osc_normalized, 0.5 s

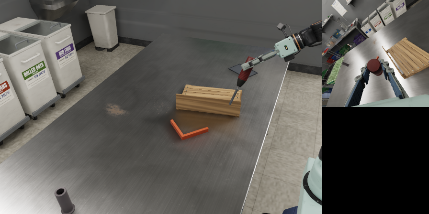R 376 -392 307, 81 26 -53, 5 -93 -37, 36. Base. Camera 194 644 859, 41 -70 -59, -88 -46 -6

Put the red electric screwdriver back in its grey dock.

[0.177, 0.298, 0.045, -0.032, 0.032, 0.048, 1.00, 0.000, 0.000, 0.000]
